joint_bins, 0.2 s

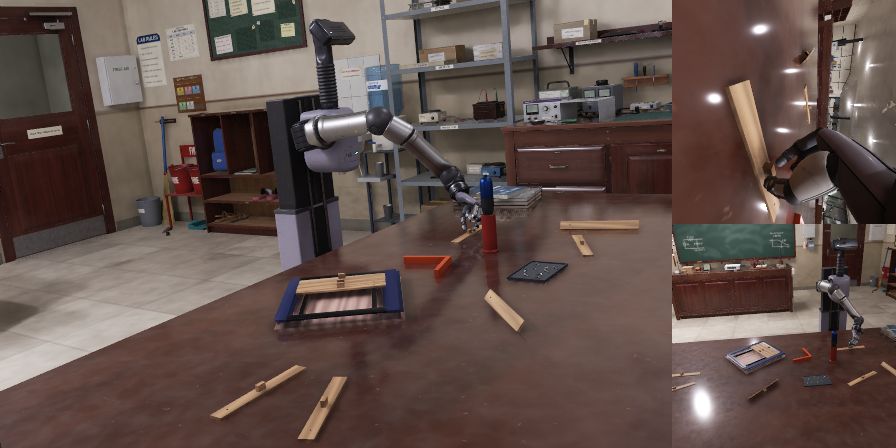R joints 101 -1 33 73 -114 -61 80, 606 -81 22, 4 -58 -81, 100 1 4, 8, tips 13 25 104, 13 54 105, 5 36 63, -8 34 55. Torso joints 727. Base. Camera 1630 -2007 526, -61 76 -20, 79 60 -11

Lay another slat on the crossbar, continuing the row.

128 128 128 128 128 128 128 26 128 128 128 128 128 128 128 128 128 128 128 128 128 128 128 128
